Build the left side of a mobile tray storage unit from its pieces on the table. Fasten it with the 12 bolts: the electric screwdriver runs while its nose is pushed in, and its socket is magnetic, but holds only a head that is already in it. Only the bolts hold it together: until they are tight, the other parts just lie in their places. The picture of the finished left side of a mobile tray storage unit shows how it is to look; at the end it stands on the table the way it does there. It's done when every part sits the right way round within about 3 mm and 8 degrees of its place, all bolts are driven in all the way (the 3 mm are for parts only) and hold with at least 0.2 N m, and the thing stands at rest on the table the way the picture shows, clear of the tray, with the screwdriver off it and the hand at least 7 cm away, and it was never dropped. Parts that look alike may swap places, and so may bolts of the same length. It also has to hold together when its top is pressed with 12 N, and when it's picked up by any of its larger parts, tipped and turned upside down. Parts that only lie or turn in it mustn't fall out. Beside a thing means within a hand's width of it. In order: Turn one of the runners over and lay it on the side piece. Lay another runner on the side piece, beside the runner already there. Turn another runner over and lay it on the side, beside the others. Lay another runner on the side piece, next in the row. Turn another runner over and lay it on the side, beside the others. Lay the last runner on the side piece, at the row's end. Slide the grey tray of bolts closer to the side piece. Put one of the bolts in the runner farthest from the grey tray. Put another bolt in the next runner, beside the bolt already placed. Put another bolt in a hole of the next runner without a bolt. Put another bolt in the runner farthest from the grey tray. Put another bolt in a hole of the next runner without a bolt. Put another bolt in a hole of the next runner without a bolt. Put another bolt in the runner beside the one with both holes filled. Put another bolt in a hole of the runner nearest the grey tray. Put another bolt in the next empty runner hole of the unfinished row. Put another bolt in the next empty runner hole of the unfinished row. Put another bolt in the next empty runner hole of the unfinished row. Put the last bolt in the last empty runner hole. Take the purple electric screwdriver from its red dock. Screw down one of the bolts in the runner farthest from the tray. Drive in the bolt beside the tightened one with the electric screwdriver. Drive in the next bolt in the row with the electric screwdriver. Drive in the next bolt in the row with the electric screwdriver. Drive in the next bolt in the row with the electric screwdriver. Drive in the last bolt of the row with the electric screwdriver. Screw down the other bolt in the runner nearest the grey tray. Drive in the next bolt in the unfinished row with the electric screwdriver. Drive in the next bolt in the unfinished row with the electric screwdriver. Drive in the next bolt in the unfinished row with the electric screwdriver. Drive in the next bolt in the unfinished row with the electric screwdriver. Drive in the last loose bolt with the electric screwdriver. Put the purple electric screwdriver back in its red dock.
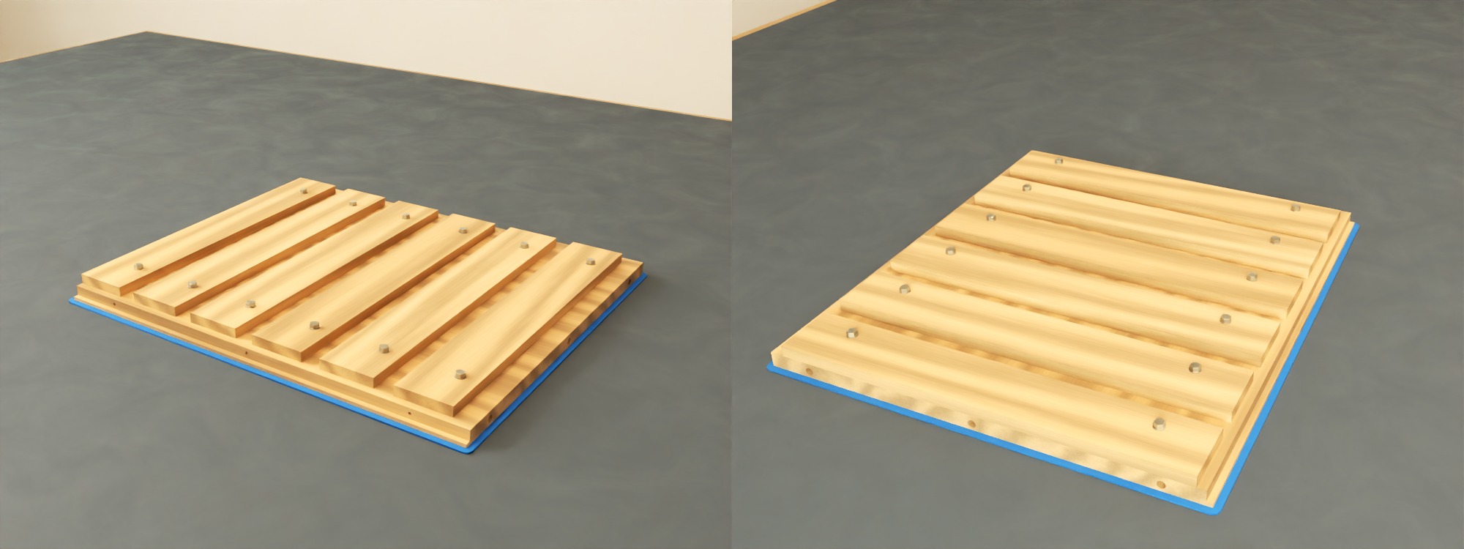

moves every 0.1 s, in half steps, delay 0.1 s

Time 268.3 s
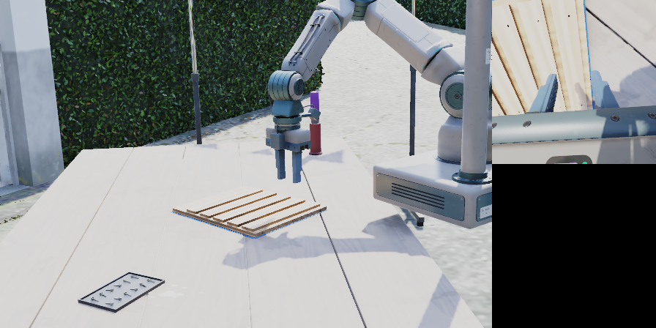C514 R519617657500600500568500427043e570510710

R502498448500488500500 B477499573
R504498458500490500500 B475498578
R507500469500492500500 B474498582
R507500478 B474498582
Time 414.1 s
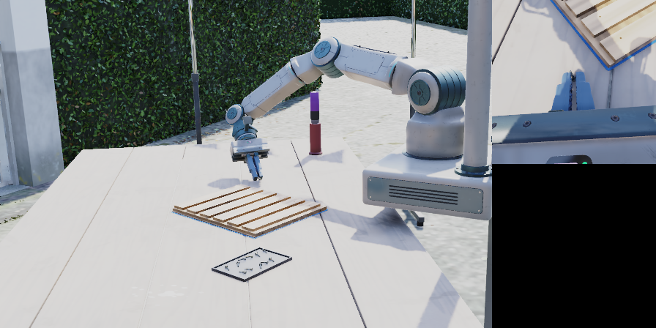C514 R501637739521564426404500473006e557553754

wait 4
R500504500
R500508502
R500512500
R500510500
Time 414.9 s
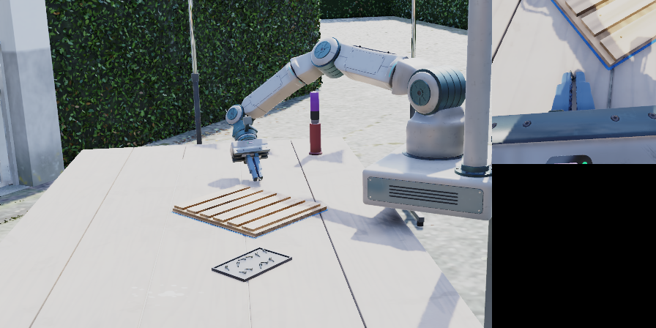C514 R501638739521564426404500473006e557553754

R498508500
R498506500
R498506500e503510505
R500506500
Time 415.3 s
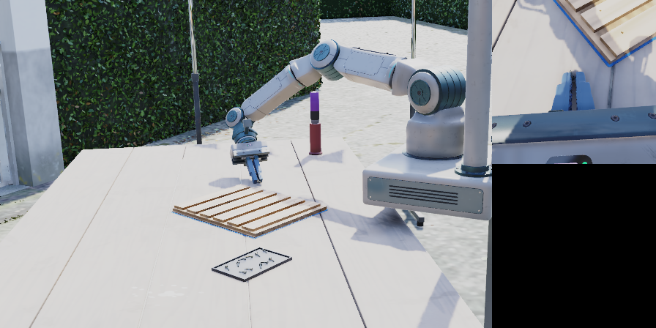C514 R501640739521564426404501473006e557555754

R500506502
R500506500
R500500500
hold
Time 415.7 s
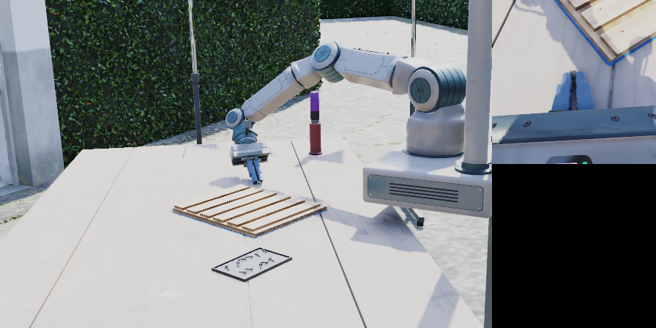C514 R501641739521564426404500473006e557556755

hold
hold
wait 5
R500500500500500500515
R500500500500500500508
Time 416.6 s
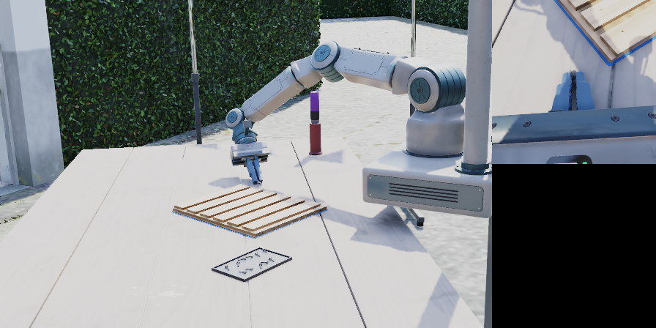C514 R501641739521564426404500473006e557556755

hold
hold
hold
R500492500
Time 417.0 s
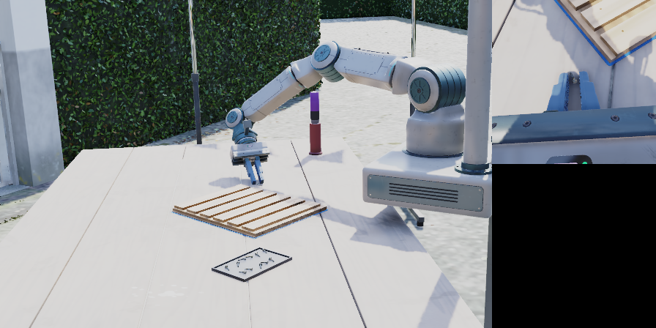C514 R501641739521564426404500473014e557556755

R500484500500500500504
R498480500
R499484502
R499490502
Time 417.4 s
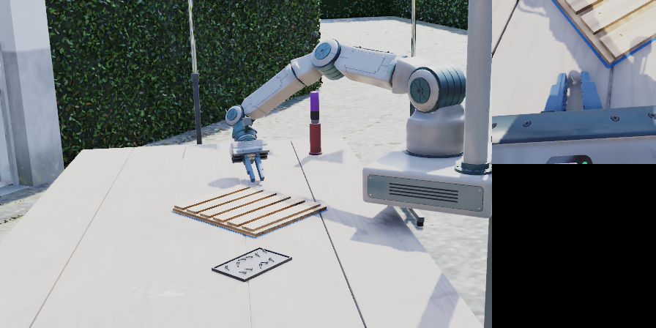C514 R500638740521564426404500473018e558554754

hold
hold
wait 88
R500500500500500500496
R502502500500494500500
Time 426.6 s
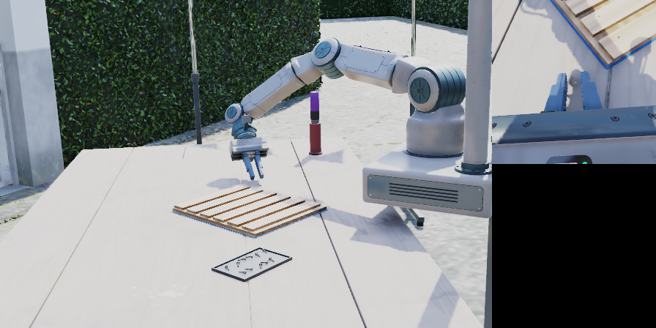C514 R500637740521564426404500473018e558553754

R502502500500486500500
R501504498500476500500
R501504496500470500500
R502504493500466500500
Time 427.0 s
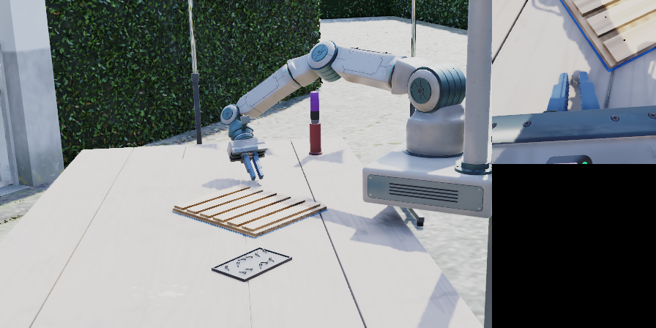C514 R501638740531564430409500459014e553556751

R502504493500466500500
R503504495500472500500
R501504498500478500500
R502506500500486500500
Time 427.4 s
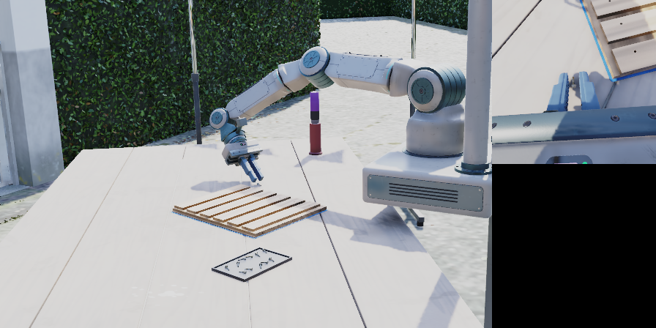C514 R501638739543564437418500443014e548559747

R500510498
R502510500
R502508500
R500506500
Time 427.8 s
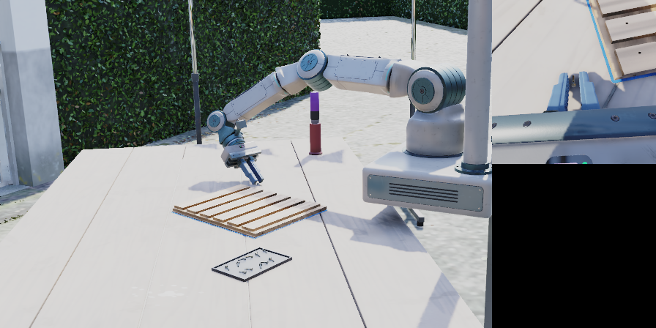C514 R501640739546564439420500440014e546561746

R498508500
R500506502
R500500500
hold
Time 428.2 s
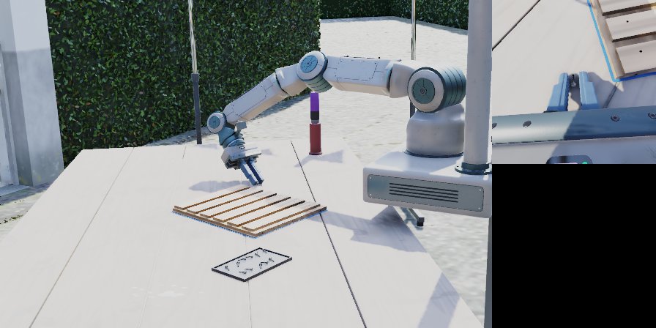C514 R501641739546564439420500440013e546562745

hold
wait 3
R500500500500500500486
hold
hold
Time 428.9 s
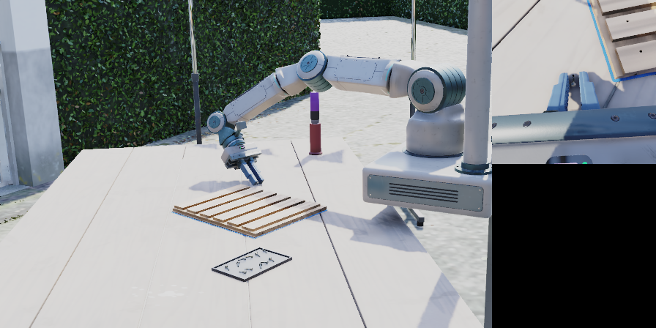C514 R501641739546564439420500440006e546561746

R500500500
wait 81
R500498500
R498482500502500501500
R498462499505500503500
R492446492510504508500
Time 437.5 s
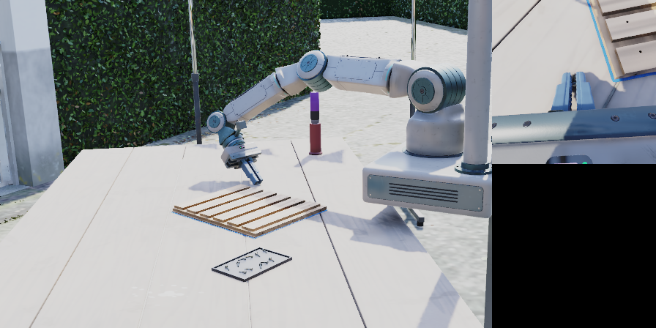C514 R501640739546565439420500440006e546560746

R487440483520510514500
R484452477527514518500
R484468475530514521500
R482486476532514521500
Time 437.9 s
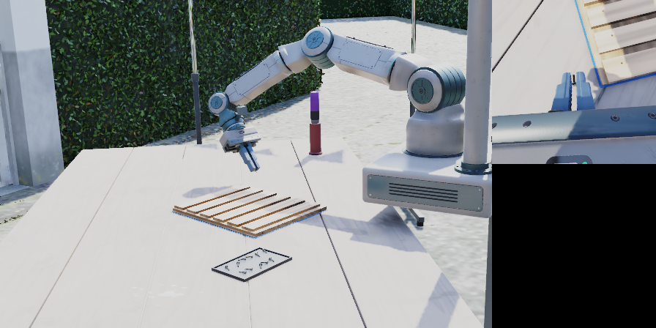C514 R499629736537575446417501444006e551542746

R480490476532514521500
R481492474533514519500
R482492476533514519500e512430464
R481494472535514518500
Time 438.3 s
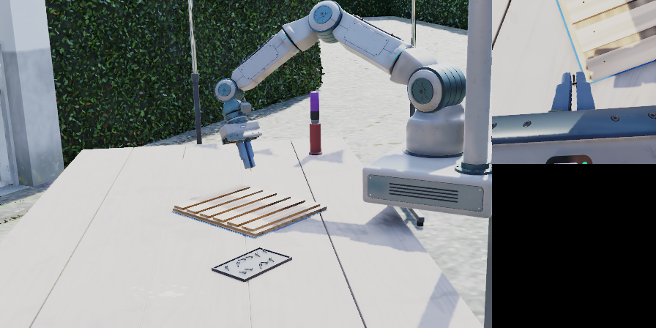C514 R495627731521590461412500453006e555525741

R480494470535514516500
R478496470535514516500
R479498474534514514500
R482506478534512512500
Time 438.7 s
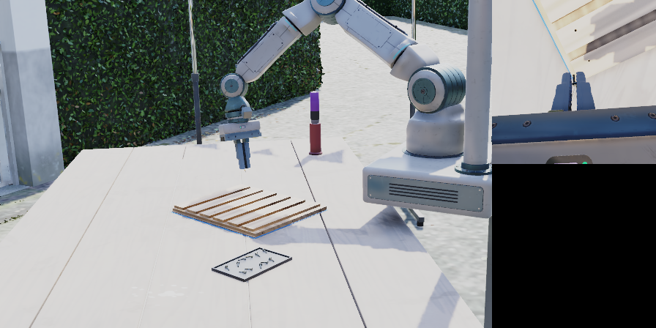C514 R491626725507598483408500462006e555512730

R482514478532512511500
R485522483523508509500
R491524490514506507500
R497518497507502502500
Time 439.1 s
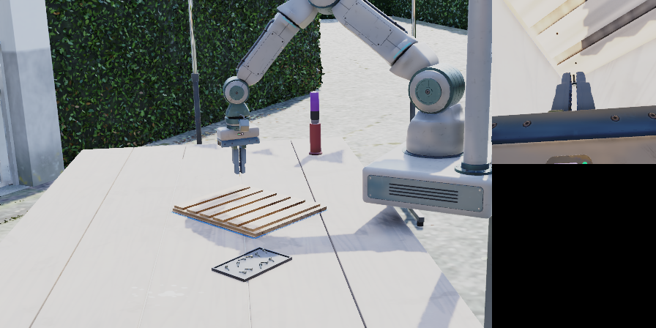C514 R487628721499600503405500469006e550506716

hold
hold
hold
R500500500
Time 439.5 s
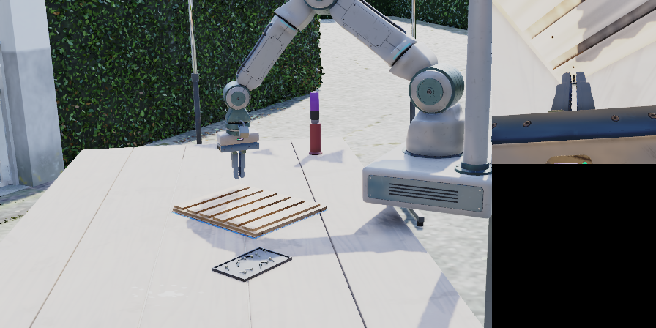C514 R487630720498600506405500470006e548507714

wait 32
R500502500
R500510498
R499518496
R499522494498500499500
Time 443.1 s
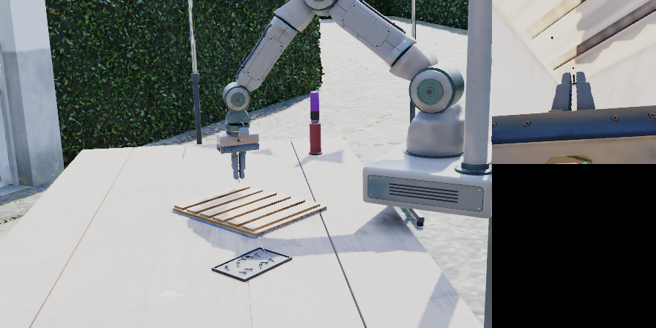C514 R487631720498600506405500470006e547507714

R499518494
R499514496
R501510498
R504506501
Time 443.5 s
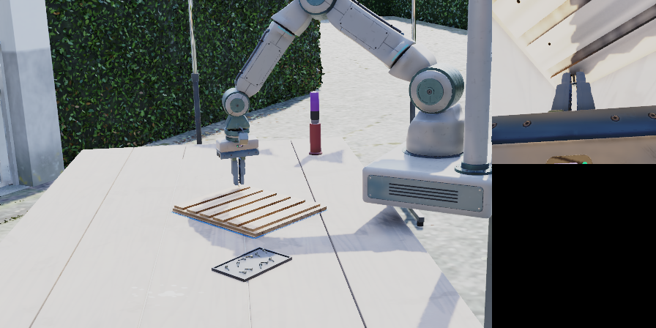C514 R487635719499600505405500470006e545510714

R505504505
R506504507
R504504507502500500500
R499504504514500505500
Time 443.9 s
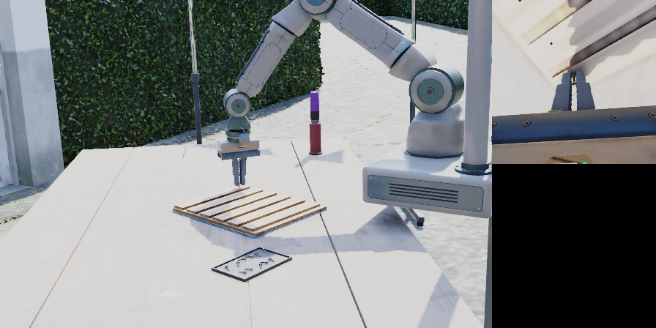C514 R487636720498600505405500470006e545510715

R497504503527500508500
R496506499536502512500e471484398
R497506497538502511500
R499508496538500513500
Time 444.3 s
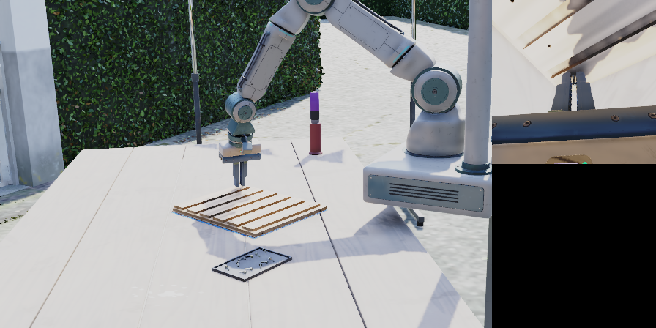C514 R487636719493597523404500471006e542508702

R501508496535500510500
R501506498522500507500
hold
hold
